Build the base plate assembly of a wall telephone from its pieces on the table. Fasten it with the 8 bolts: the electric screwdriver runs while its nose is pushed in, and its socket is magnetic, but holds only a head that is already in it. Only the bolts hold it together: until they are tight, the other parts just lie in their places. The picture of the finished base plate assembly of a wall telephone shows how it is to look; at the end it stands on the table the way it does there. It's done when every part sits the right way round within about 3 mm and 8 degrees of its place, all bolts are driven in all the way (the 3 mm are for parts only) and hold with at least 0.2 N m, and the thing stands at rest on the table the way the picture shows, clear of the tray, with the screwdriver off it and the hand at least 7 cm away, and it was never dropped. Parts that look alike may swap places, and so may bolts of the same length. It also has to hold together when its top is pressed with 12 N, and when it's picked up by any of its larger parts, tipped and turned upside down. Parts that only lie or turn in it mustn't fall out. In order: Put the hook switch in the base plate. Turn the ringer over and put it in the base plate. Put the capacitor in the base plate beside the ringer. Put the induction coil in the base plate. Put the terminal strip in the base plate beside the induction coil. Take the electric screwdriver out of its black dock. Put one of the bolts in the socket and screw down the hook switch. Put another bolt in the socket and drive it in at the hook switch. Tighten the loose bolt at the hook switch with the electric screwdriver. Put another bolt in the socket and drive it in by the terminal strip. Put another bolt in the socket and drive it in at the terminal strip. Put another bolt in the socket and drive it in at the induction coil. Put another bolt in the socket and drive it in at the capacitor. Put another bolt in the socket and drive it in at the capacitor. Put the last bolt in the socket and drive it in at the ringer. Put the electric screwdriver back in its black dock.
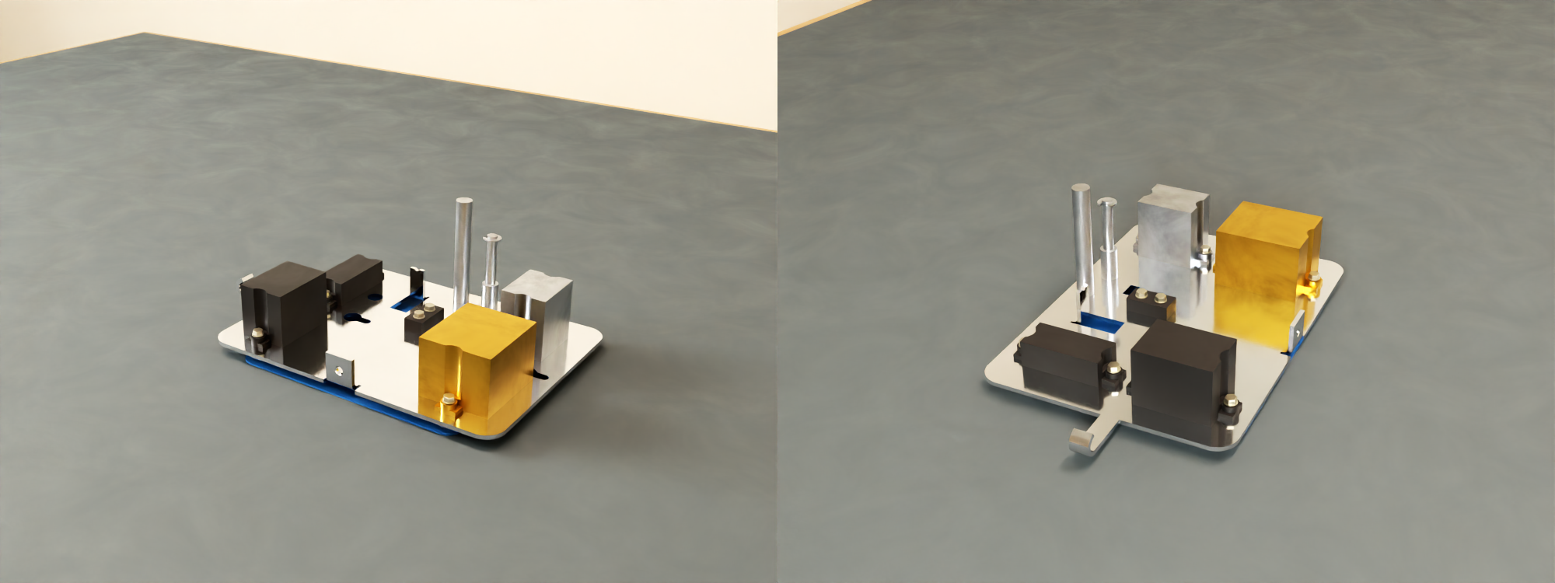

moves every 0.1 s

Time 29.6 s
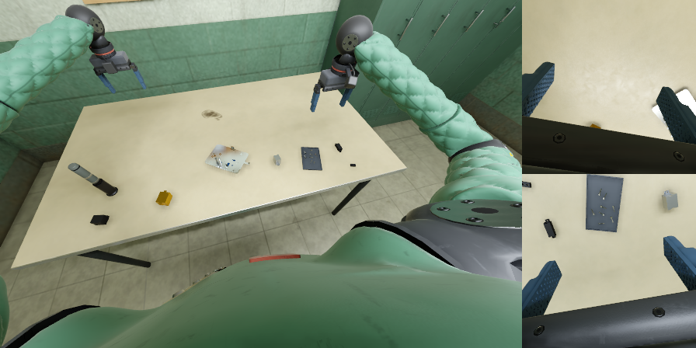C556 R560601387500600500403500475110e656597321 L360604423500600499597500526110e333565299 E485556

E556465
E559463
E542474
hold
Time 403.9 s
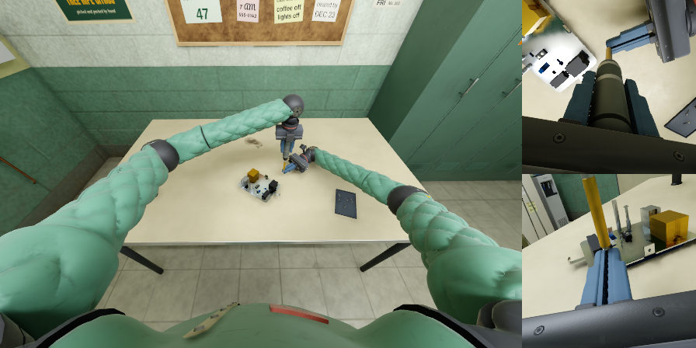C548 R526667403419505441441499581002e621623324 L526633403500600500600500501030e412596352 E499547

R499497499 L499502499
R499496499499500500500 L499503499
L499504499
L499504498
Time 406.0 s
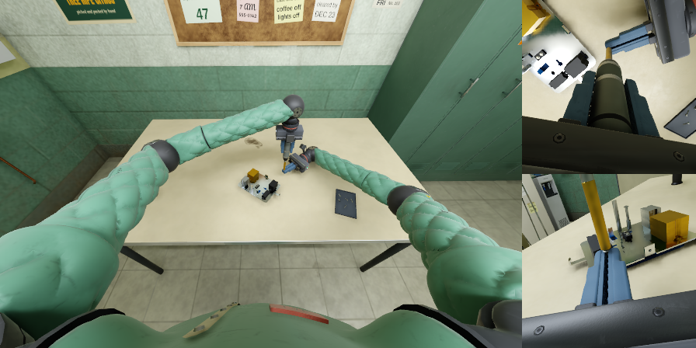C548 R526667403419505441441500581002e621623324 L527633403501600500600499501030e412597352 E499547

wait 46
L499499498
L499498498
L498495498e504497502
L498491498
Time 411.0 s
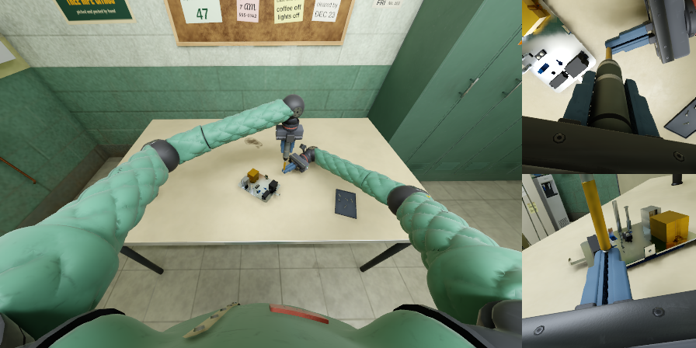C548 R526667403419505441441500581002e621623324 L527633403500600500600500501030e412596353 E499547

L499486499
L499484500
R500500499 L499484500
L499488499
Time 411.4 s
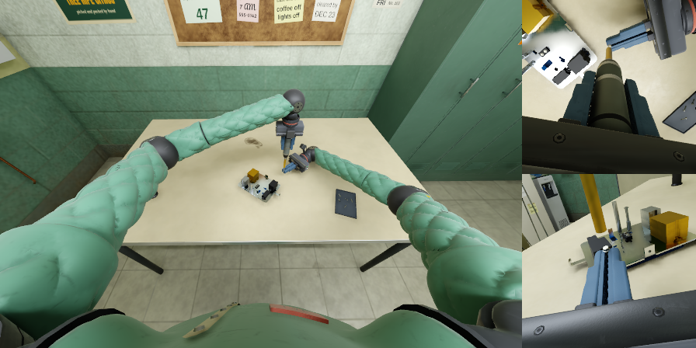C548 R526667403419505441441500581002e621623324 L526628403500600499600500501030e412594353 E499547

R499499499
L499497499
L499497499
hold
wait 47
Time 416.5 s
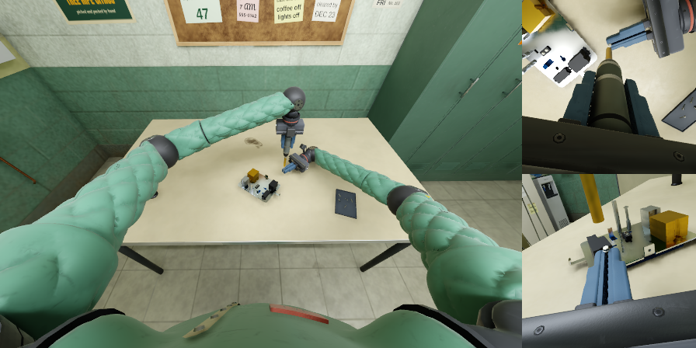C548 R526667403419505441441500581002e621623324 L526626403500600499600500501030e412593354 E499547

L500500498
L500502498
L500505499
L499507500
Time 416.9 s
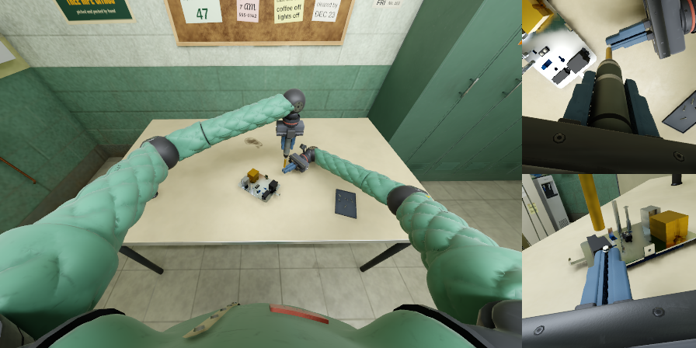C548 R526667403419505441441500581002e620623324 L527629403500600499600500501030e412594353 E499547

L499508499
L499506499
L499503499
L499501499
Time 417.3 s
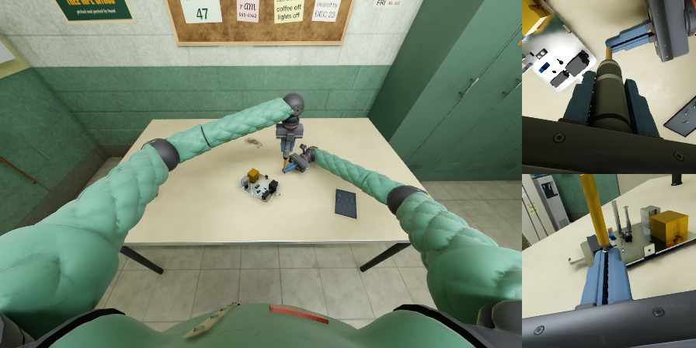C548 R526667403419505441441500581002e621623324 L527632404500600499600500501030e412596353 E499547

L499501499
L499501499
L499501499
L499501499
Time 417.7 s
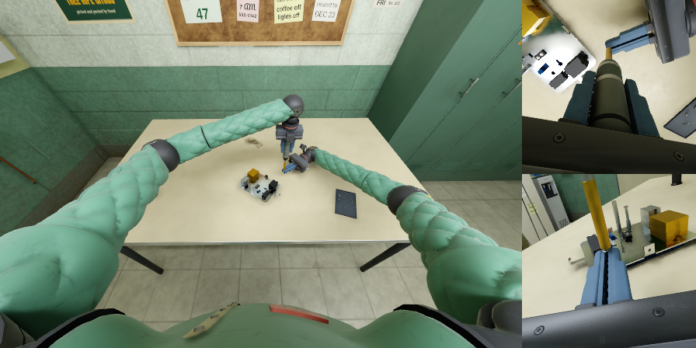C548 R526667403419505441441500581002e620623324 L527633404501600499600499501030e412596352 E499547

L498502499
L498502498
R499496499 L499503498
hold
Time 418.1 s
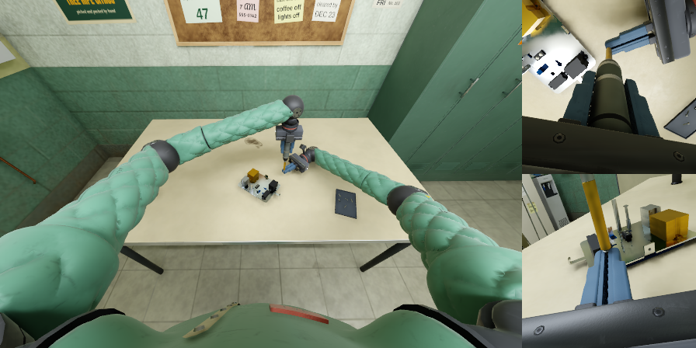C548 R526667403419505441441500581002e621623324 L527634404501600499600499501030e412597352 E499547

L499503499
hold
hold
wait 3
L498501498
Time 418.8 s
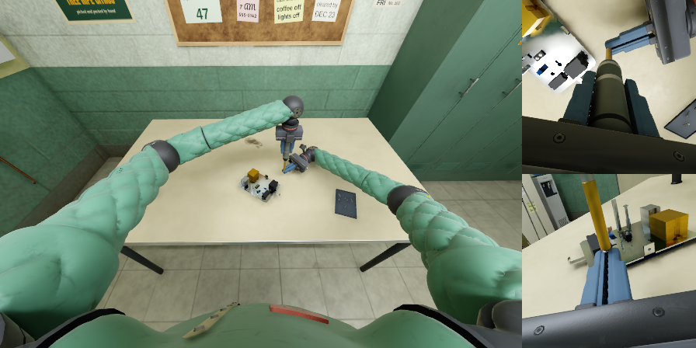C548 R526667403419506441441500581002e621623324 L527634404501600499600499501030e412597352 E499547

hold
L498500498
L499499498
L499498498
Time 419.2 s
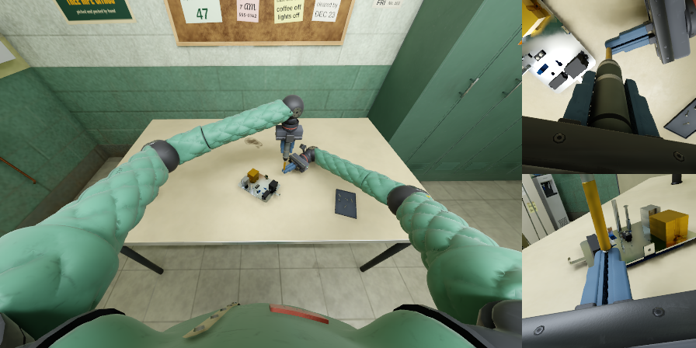C548 R526667403419506441441500581002e621623324 L527633404501600500600499501030e412597352 E499547

hold
L498500499
L498500499
hold
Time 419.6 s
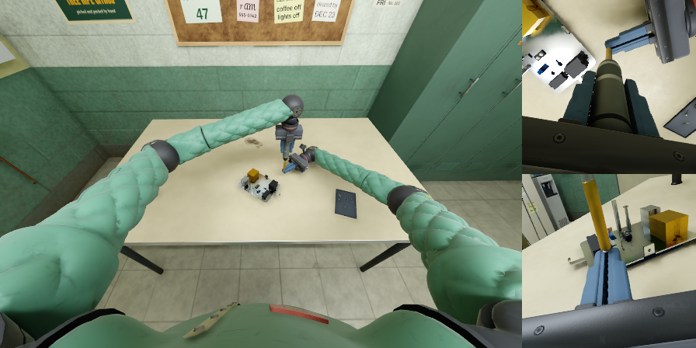C548 R526667403419505441441500581002e621623324 L527633404501600499600499501030e412597352 E499547

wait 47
L499499498
L499497498
L499492498e505494503
L498486498
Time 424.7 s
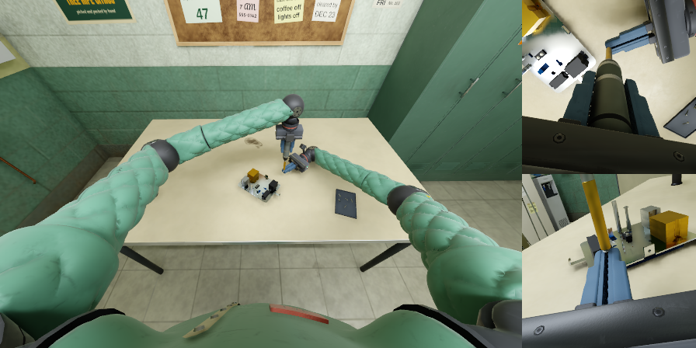C548 R526667403419505441441500581002e621623324 L527632403501600500600499501030e412596353 E499547

L499483499
L499484500
L500487499
L500490499
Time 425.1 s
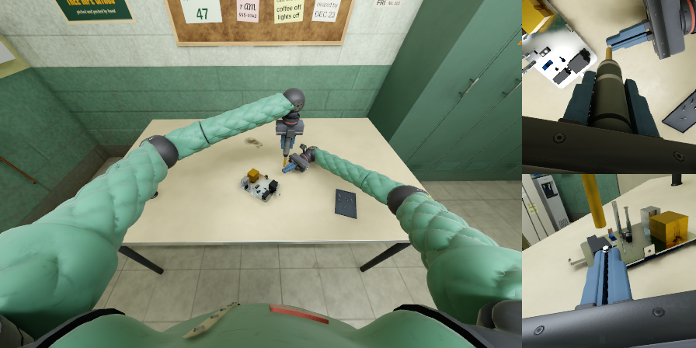C548 R526667403419505441441500581002e621623324 L527627404500600499600500501030e412593354 E499547

hold
L499496499
hold
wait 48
L499499498
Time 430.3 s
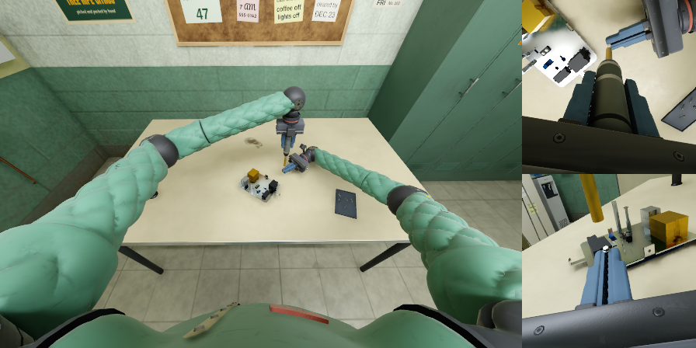C548 R526667403419505441441500581002e621623324 L527626404500600499600500501030e412593354 E499547

L499501498
L498504498
L498506499
L498507499
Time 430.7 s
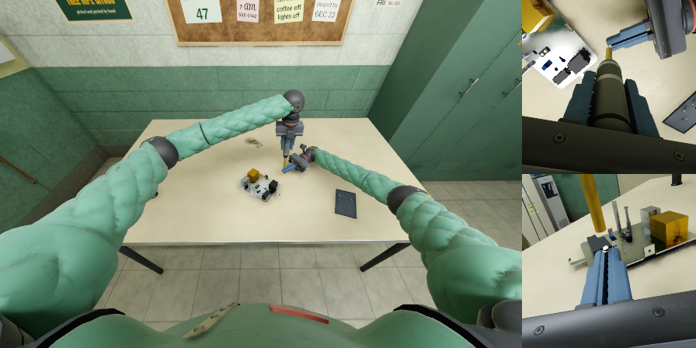C548 R526667403419505441441500581002e621623324 L526629403500600499600500501030e412594353 E499547

L499507499
L500506499
L500504499
L499502499
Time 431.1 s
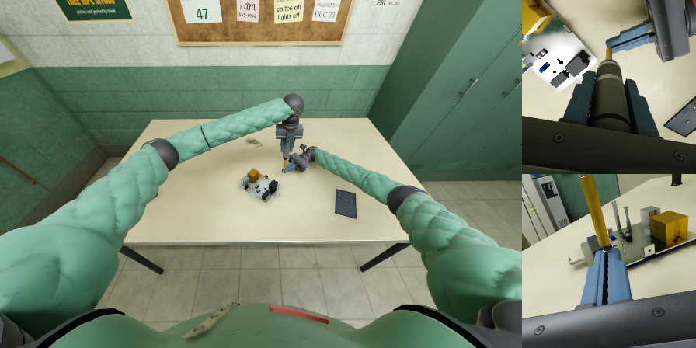C548 R526667403419505441441500581002e621623324 L527632403500600499600500501030e412596353 E499547

L499501499
L499501498
L499501498
L499502498
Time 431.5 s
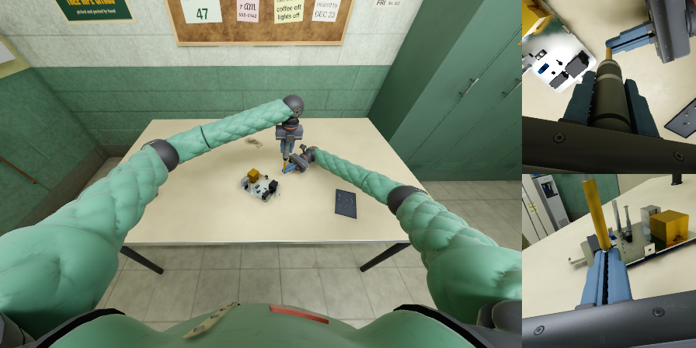C548 R526667403419505441441500581002e621623324 L527633403501600500600499501030e412596352 E499547

L499502498
L499503499
L499504499
hold
